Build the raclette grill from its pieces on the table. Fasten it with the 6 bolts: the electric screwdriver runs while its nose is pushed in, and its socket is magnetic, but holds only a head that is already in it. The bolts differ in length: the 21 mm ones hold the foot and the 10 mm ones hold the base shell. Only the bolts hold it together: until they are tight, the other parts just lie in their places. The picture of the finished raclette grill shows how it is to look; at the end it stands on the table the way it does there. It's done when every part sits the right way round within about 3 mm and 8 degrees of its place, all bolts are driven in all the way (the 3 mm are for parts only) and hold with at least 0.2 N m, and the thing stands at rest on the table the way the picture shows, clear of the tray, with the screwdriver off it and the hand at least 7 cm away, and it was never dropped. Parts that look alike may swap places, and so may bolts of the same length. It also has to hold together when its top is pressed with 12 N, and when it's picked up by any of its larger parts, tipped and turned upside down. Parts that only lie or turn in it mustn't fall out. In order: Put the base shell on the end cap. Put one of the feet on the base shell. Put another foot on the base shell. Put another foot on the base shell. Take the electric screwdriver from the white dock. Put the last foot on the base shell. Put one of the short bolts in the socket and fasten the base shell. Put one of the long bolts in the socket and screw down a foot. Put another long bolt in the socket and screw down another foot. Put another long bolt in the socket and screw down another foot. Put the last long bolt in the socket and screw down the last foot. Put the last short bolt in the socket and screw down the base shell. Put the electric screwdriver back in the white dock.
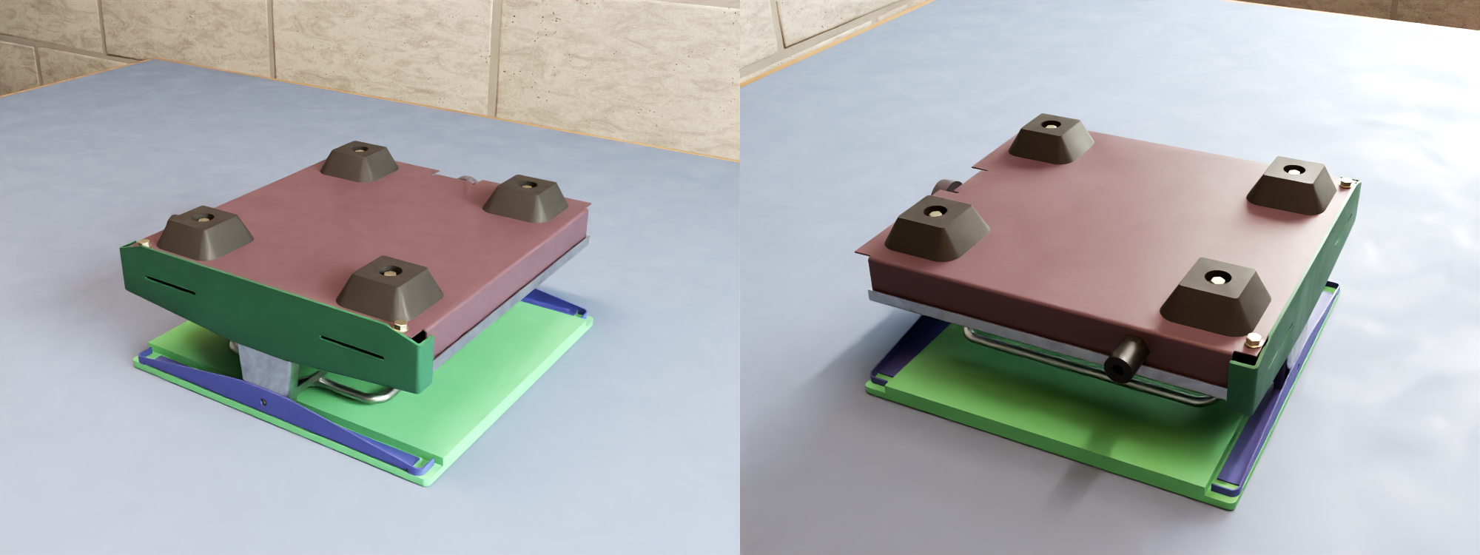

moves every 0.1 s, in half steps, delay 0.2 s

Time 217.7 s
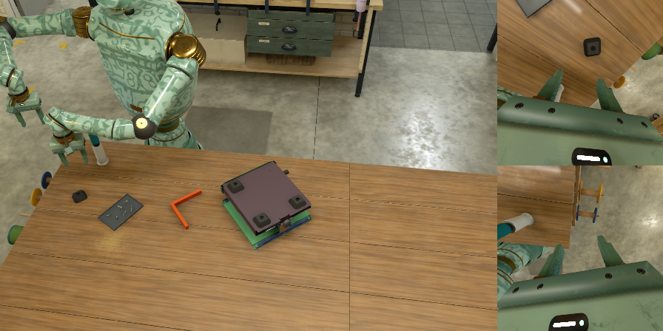C546 R280788586498600500402499480062e253722654 L325806551499600502402500480062e397759550

R500538502e494564500 L502538500e501480458
R500534500e494558500 L502532500e497482464
R502518502e496542500 L502516500e496470474
R502502502 L502500500
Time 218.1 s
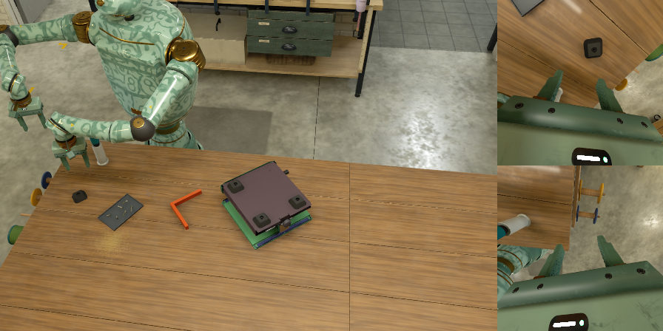C546 R280794586498600500402499480062e252731654 L325813551499600501402500480062e397756544

hold
hold
hold
hold
